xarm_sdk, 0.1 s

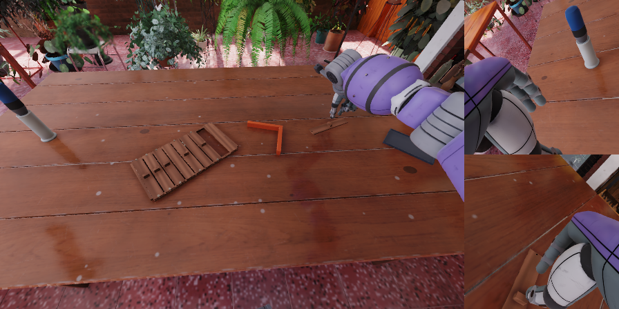R 578 -564 56, 0 -1 -100, 11 -99 1, 10, tips 15 29 125, 16 64 125, 6 44 74, -10 40 66. L 575 539 247, -2 -5 -100, -96 -27 4, 58, tips 15 -10 124, 21 -83 125, 4 -83 125, -12 -84 122. Base. Head -18 50. Camera 179 -24 476, 61 -20 -77, -31 -95 0
right.set_servo_cartesian([577.6, -563.6, 56.4, 179.6, -0.1, 6.2])
right.set_gripper_position(84)
right.move_thumb(15.3, 29.4, 124.6)
right.move_index(15.7, 64.1, 125.2)
right.move_middle(6.5, 43.7, 74.0)
right.move_ring(-9.9, 40.4, 65.9)
left.set_servo_cartesian([574.9, 538.6, 246.7, 178.0, -2.2, -74.5])
left.set_gripper_position(510)
left.move_thumb(15.0, -10.2, 123.9)
left.move_index(20.7, -82.7, 125.2)
left.move_middle(3.5, -82.8, 124.7)
left.move_ring(-12.4, -83.6, 121.8)
base.move(0.0, 0.0, 0.0)
head.move(-18.3, 50.1)

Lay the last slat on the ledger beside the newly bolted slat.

right.set_servo_cartesian([576.7, -560.5, 49.8, 180.0, 0.3, 5.7])
right.set_gripper_position(85)
right.move_thumb(15.3, 28.8, 123.9)
right.move_index(15.5, 64.5, 125.3)
right.move_ring(-9.9, 40.4, 65.6)
left.set_servo_cartesian([575.2, 538.6, 246.5, 177.9, -2.2, -74.6])
left.set_gripper_position(511)
left.move_thumb(14.8, -10.0, 123.9)
left.move_index(20.7, -82.9, 125.2)
left.move_ring(-12.4, -84.3, 121.8)
base.move(0.0, 0.3, 0.0)
